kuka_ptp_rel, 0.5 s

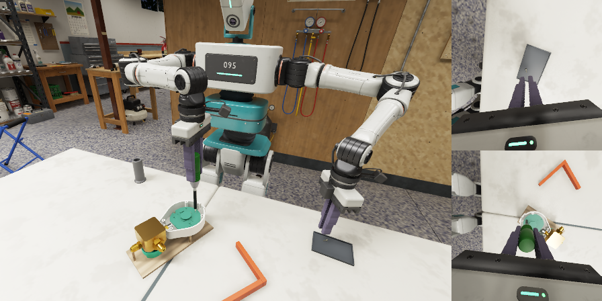R joints 88 5 -87 75 -92 93 -21, 482 27 201, -1 0 -100, 100 2 -1, 33. L joints 85 76 -109 103 -97 67 142, 393 416 62, -1 -1 -100, 92 40 -1, 10. Torso joints 391. Base. Camera 933 280 540, -84 -30 -45, -36 93 4

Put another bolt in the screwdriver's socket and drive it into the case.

R: PTP_REL {A1 -0.01, A2 -0.02, A3 -0.01, A4 -0.07, A5 0.00, A6 0.00, A7 -0.04}
R: GRIP(0.0)
L: PTP_REL {A1 -1.19, A2 -0.69, A3 -0.37, A4 -0.79, A5 -0.56, A6 -1.28, A7 1.28}
